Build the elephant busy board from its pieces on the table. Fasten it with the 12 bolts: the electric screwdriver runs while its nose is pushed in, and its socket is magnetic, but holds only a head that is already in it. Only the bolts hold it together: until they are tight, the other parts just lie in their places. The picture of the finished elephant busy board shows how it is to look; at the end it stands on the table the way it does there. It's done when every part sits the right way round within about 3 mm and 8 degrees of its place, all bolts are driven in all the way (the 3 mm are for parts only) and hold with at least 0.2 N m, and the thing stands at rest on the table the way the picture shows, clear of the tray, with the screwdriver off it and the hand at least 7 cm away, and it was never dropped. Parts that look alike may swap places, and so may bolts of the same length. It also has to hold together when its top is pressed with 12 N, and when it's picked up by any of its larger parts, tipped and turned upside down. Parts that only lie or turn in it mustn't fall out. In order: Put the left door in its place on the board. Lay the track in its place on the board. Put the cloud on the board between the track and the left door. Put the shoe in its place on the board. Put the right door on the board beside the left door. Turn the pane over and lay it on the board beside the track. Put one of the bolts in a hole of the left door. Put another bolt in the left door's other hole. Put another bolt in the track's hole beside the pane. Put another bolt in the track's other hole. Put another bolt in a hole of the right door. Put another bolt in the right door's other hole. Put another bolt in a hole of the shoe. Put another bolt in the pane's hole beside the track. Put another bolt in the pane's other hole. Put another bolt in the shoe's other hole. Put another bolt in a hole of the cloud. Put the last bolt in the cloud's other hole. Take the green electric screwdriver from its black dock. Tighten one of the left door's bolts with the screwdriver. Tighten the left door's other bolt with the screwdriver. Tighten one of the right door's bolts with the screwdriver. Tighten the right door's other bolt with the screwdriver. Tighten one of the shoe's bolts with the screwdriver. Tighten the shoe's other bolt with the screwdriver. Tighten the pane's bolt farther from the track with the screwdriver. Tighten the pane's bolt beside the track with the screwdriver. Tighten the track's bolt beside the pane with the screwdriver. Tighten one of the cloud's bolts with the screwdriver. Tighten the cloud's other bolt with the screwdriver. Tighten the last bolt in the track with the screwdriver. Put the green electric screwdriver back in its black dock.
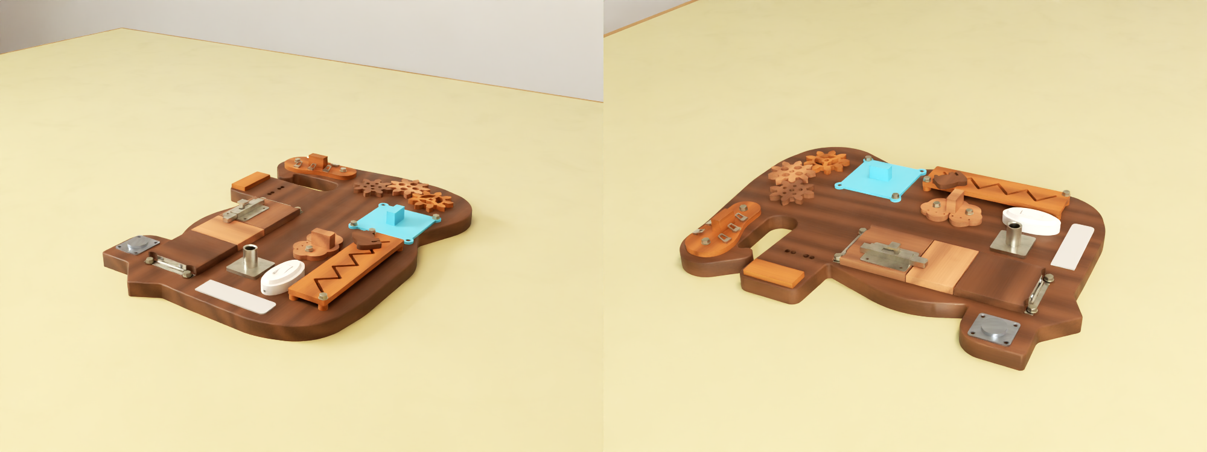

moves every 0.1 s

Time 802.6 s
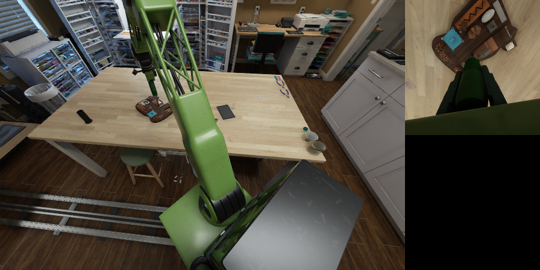C552 R414640462500600502459498591037e460504382

R500504500
R500505500
R500505499
R500505499
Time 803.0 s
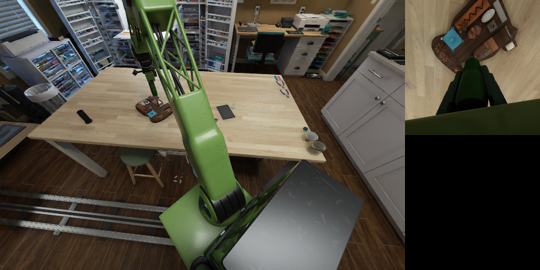C552 R414641462500600502459498591037e460505382

R500505500
R500506500
hold
hold
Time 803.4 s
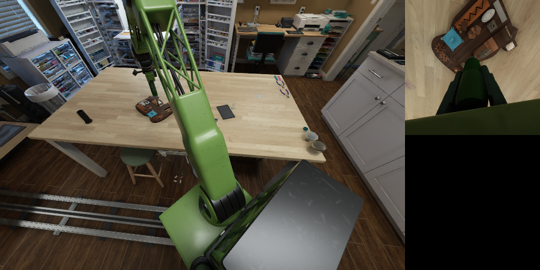C552 R414641462500600502459498591037e460505382

hold
R500506500
hold
R500506500
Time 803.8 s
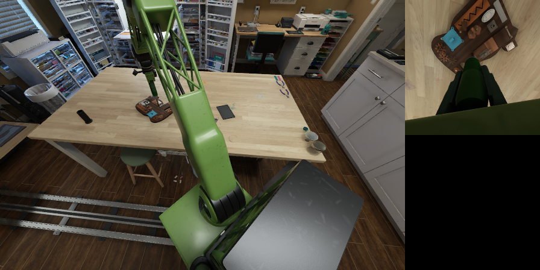C552 R414641462500600502459498591037e459505382

hold
hold
R500507500
hold
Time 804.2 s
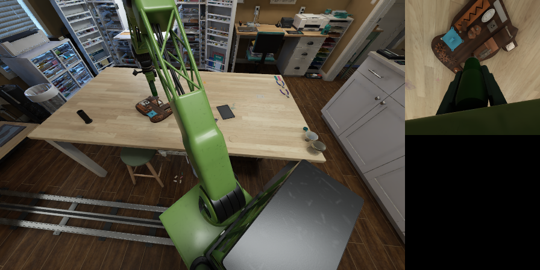C552 R414641462500600502459498591037e459505383

hold
hold
hold
hold
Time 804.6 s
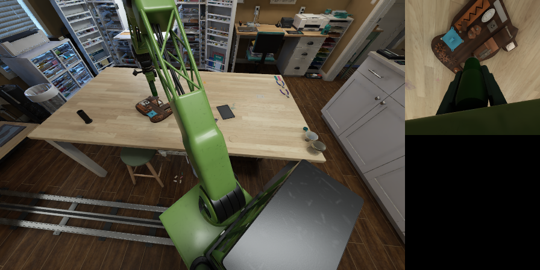C552 R414641462500600502459498591037e459505383

hold
hold
hold
hold
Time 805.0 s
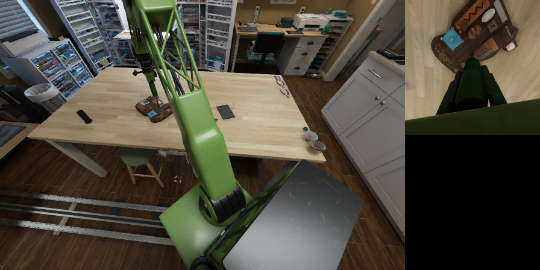C552 R414641462500600502459498591037e459505383

R500506500
hold
R500507500
hold
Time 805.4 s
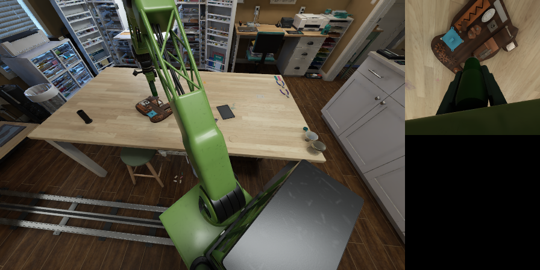C552 R414642462500600502459498591037e459505383

hold
hold
hold
hold
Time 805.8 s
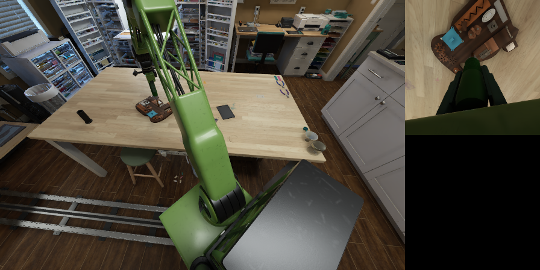C552 R414642462500600502459498591037e459505383

hold
hold
hold
hold
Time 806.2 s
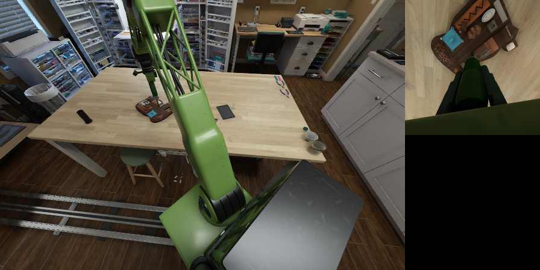C552 R414642462500600502459498591037e459505383

hold
hold
R500500499499499500500
R500489499499496500500
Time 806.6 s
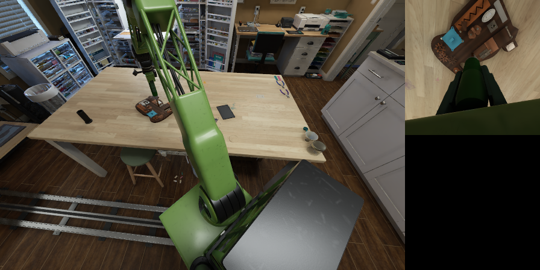C552 R414641462500600502458498591037e460505382

R500481499500495500500
R500480500
R500485501
hold
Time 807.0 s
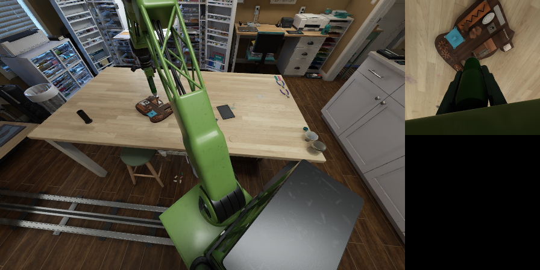C552 R414634462500600502455498589037e461502380

hold
hold
hold
hold
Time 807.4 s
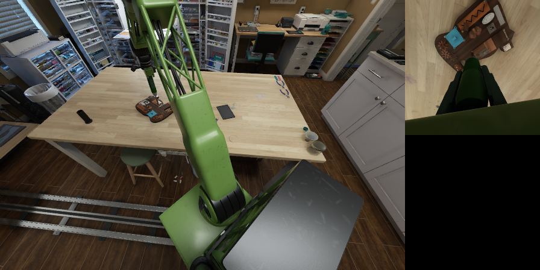C552 R414634462500600502455498589037e461502379

hold
hold
hold
hold
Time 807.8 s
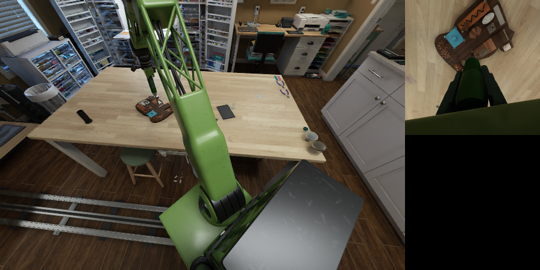C552 R414635462500600502455498589037e461502379

hold
hold
hold
hold
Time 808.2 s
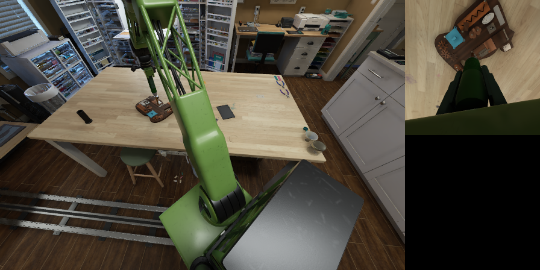C552 R414635462500600502455498589037e461502379

hold
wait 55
R502499504499505500500
R505499509499510500500
R508500513500513500500
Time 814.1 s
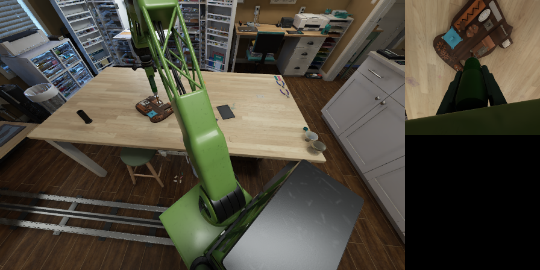C552 R416635465500600501463499593037e462503381

R508499513500514500500
R507499511500512500500
R505500508500509500500
R503499504500505500500
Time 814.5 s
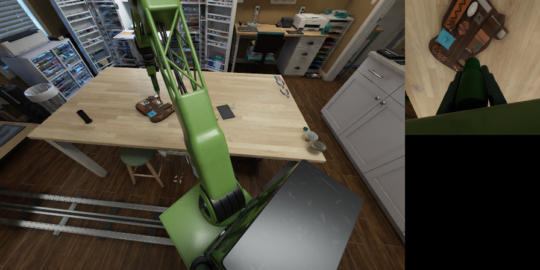C552 R418635469500600501479499598037e463505384

hold
hold
R500499499
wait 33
R503501501
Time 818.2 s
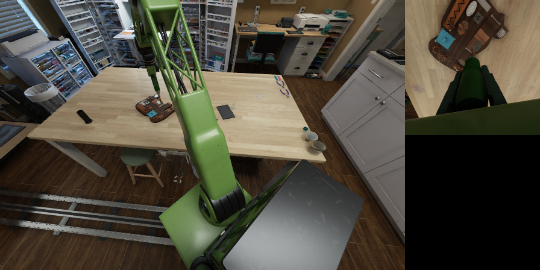C552 R419635469500600501479499598037e463505384

R508506502
R508508502
R504505501
R501501500
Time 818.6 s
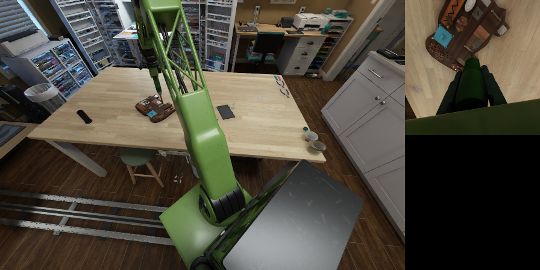C552 R421638470500600501479499598037e464506386

R500500500
hold
hold
hold
hold
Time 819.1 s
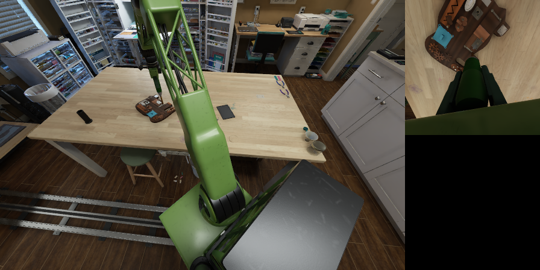C552 R421639470500600501479499598037e464506386

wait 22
R500499500
R501500500
hold
R500500500
R500500500
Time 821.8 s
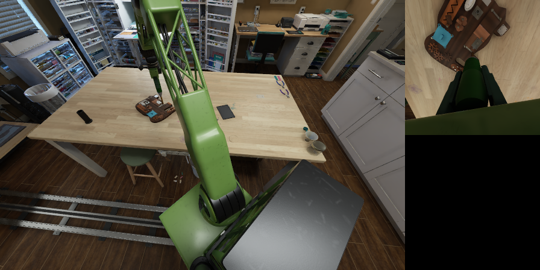C552 R421639470500600501479499598037e464506386

R501500500
hold
R502498500
hold
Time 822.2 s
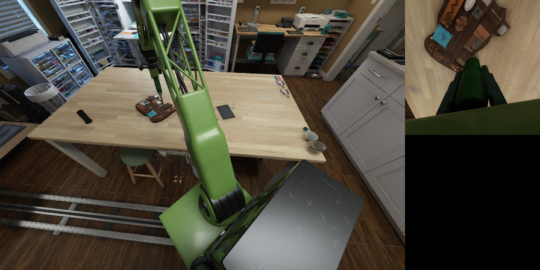C552 R422639470499600501479499598037e464506386

hold
R500499499
R499499499
R498499500
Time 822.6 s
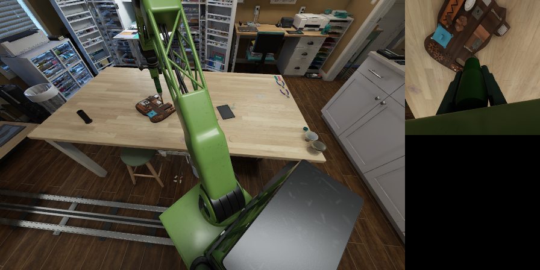C552 R422639470499600501479499598037e464506386

hold
R499499500
R500499500
hold
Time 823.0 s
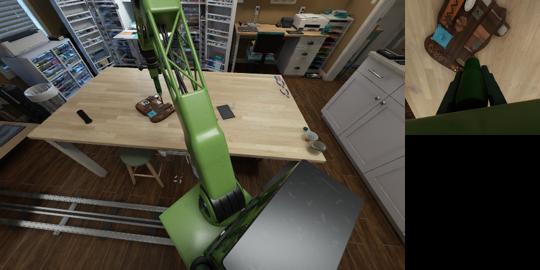C552 R421640470500600501479499598037e464506386

hold
hold
hold
hold
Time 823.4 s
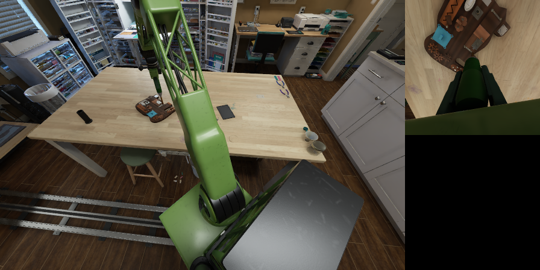C552 R421640470500600501479499598037e464506386

hold
hold
hold
hold
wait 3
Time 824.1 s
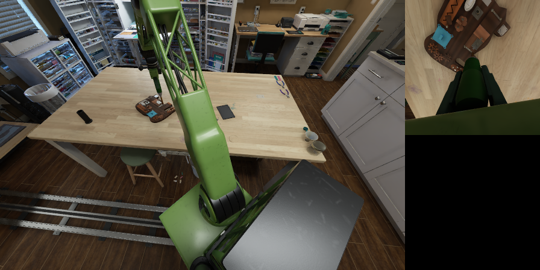C552 R421640470500600501479499598037e464506386

hold
hold
hold
hold
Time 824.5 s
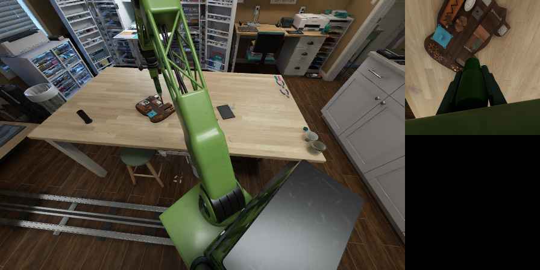C552 R421640470500600501479499598037e464506386

hold
hold
hold
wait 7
R500502500
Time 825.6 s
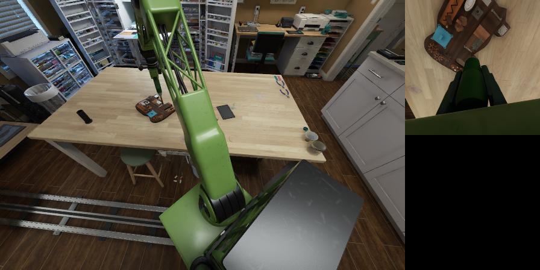C552 R421640470500600501479499598037e464506386

R500504500
R500505500
R500505500
hold
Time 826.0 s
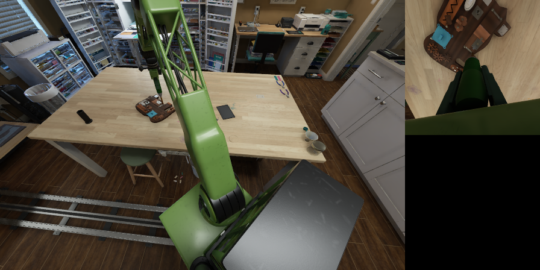C552 R421641470500600501479499598037e463507387

R500505500
R500505499
R500505500
R500506500
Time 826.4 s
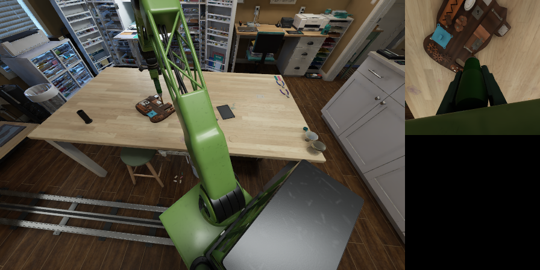C552 R421641470500600501479499598037e463507387

R500506500
hold
hold
R500507500
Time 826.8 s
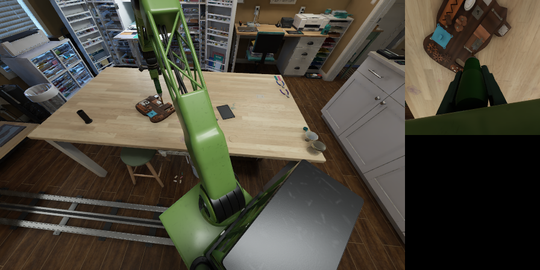C552 R421641470500600501479499598037e463507387

hold
R500506500
hold
hold
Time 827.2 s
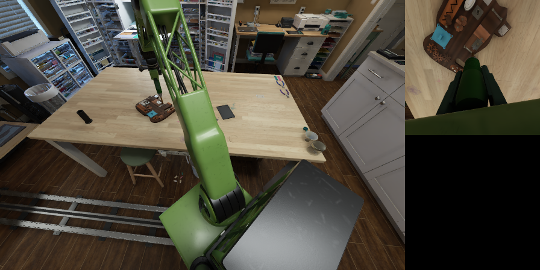C552 R421641470500600501479499598037e463507387

R500507500
hold
hold
hold
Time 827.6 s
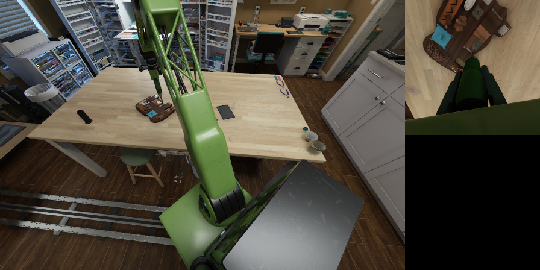C552 R421641470500600501479499598037e463507387

hold
hold
hold
hold
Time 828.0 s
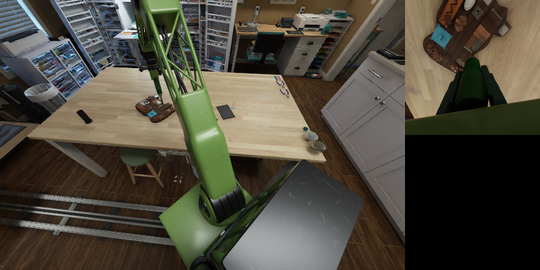C552 R421641470500600501479499598037e463507387

R500507500
hold
hold
hold
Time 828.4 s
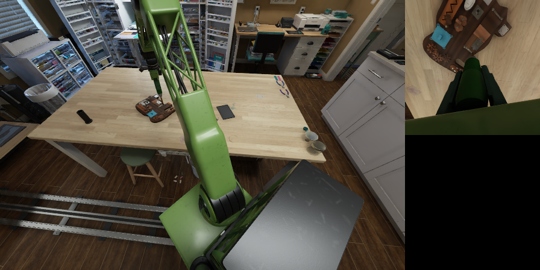C552 R421642470500600501479499598037e463507387

hold
hold
hold
R500507500
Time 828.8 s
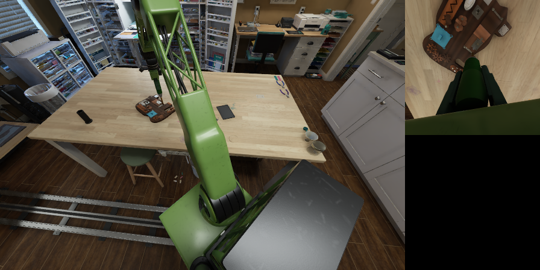C552 R421642470500600501479499598037e463507387

hold
hold
hold
hold
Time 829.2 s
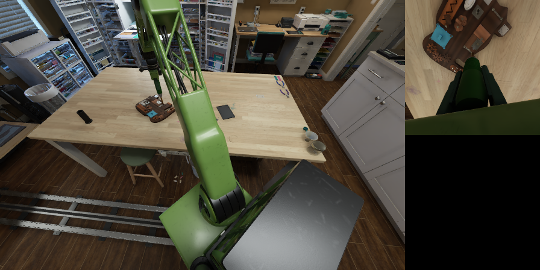C552 R421642470500600501479499598037e463507387

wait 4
R500502500
R499492500500497500500
R499482499500495500500
R499481499
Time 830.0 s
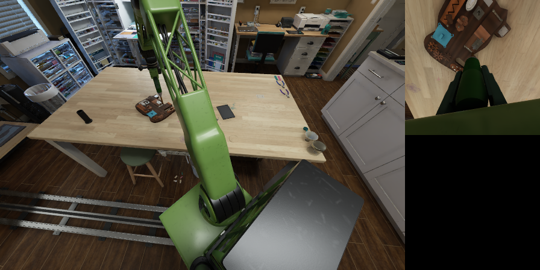C552 R421638470500600501475499597037e464506386

R500484500500499500500
R500493501
hold
R500499500
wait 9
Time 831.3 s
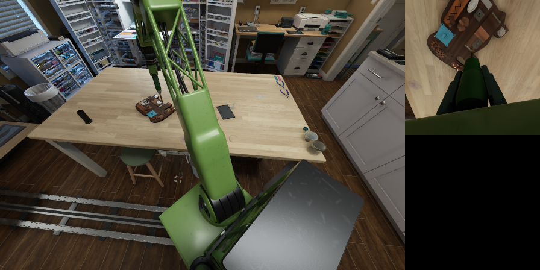C552 R421635470500600501475499597037e464505384

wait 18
R498498502
R490499508500502500500
R481500516500504500500
R471500524500505500500
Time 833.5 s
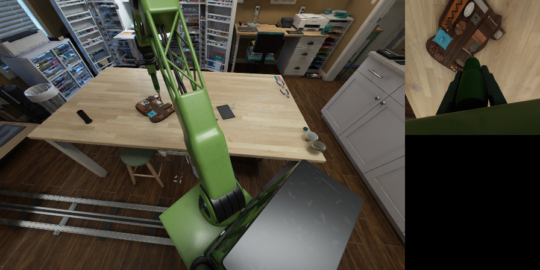C552 R417635473500600501477499597037e462507387

R466499528501506500500
R463499530501507500500
R464499530501507501500
R467499528501506501500
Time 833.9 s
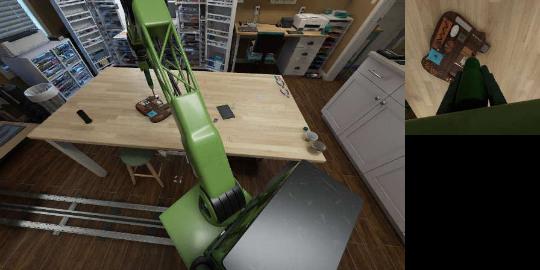C552 R402635486501600501487499599037e453518395

R471500525501505501500
R478500519500504500500
R486499512500503500500
R493498505
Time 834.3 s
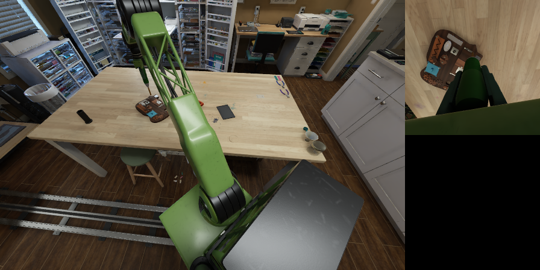C552 R393635494501600501493499600037e447528400

hold
hold
R500499500
hold
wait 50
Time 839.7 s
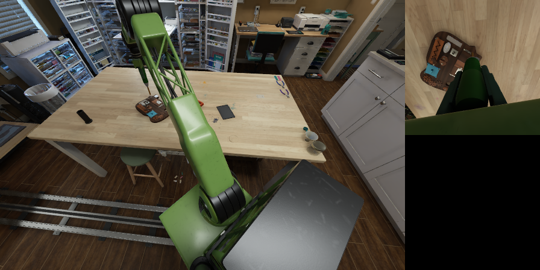C552 R392635495500600502493498600037e447528401

R503502499
R506507498
R506508499
R503504500
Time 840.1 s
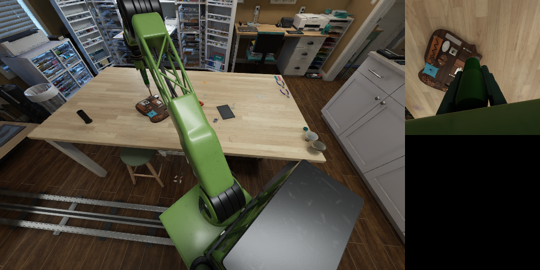C552 R394638494500600502493498600037e447528401

R501501500
hold
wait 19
R500500500
R500501500
